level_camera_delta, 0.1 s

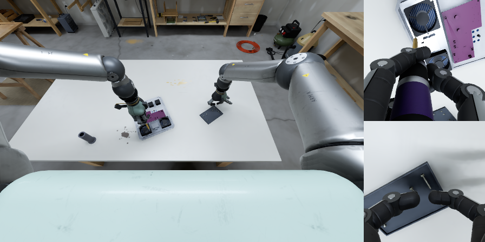R 243 696 532, 5 99 9, 97 -7 21, 9, tips 0 -14 129, 23 102 129, 0 12 130, -23 103 129. L -205 562 345, 4 100 6, 0 -6 100, 24, tips 0 9 144, 23 -2 147, 0 -33 146, -23 10 140. Base. Head 0 60. Camera 749, 0 87 49, 100 0 0

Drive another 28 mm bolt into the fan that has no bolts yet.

R500500500500500500501t500500500i500500500m500500500r500499500 L500499500500500500485t500482491i500499500m500527491r500502499 B500500500
